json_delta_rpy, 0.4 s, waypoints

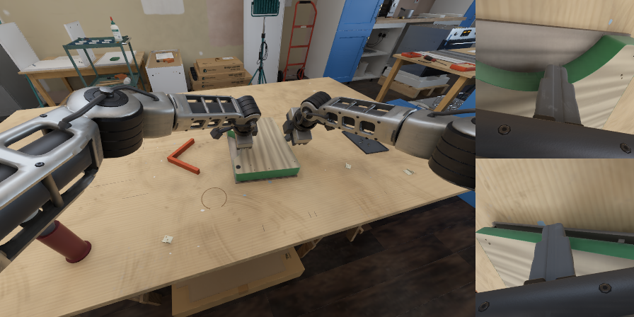R 684 -139 43, 51 13 -85, -83 -17 -53, 0. L 653 34 42, 52 10 -85, 83 18 53, 0. Base. Head 4 42. Camera 123 6 438, 74 5 -67, 7 -100 0

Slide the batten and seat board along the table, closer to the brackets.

{"right": {"position": {"x": -1.8, "y": 11.5, "z": 0.2}, "rotation": {"roll": 0.8, "pitch": 0.3, "yaw": 0.8}}, "left": {"position": {"x": 0.7, "y": -11.9, "z": 1.0}, "rotation": {"roll": -1.0, "pitch": -0.1, "yaw": -1.0}}, "head": {"pan": -0.1, "tilt": 0.0}}
